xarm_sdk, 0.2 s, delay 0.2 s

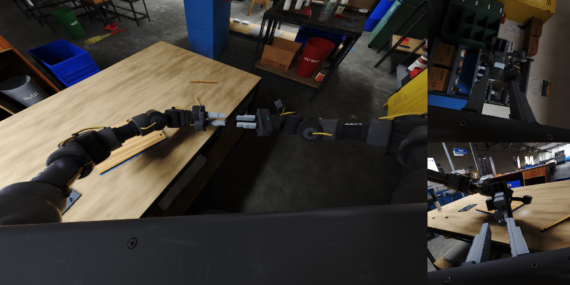R 506 -129 135, 10 100 0, 99 -10 -1, 26. L 519 -61 135, -13 -99 5, 2 4 100, 33. Base. Camera 120 -4 579, 54 -3 -84, -5 -100 0
right.set_servo_cartesian([505.9, -129.3, 135.2, -89.2, -89.7, -6.5])
right.set_gripper_position(200)
left.set_servo_cartesian([518.7, -61.3, 135.0, 87.3, 0.9, -7.5])
left.set_gripper_position(251)
base.move(0.0, 0.0, 0.0)

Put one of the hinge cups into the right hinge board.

right.set_servo_cartesian([513.3, -95.5, 135.8, -75.5, -89.7, -16.5])
left.set_servo_cartesian([521.5, -26.3, 134.8, 87.4, 0.9, -3.5])
left.set_gripper_position(1)
base.move(0.0, 0.0, -2.9)
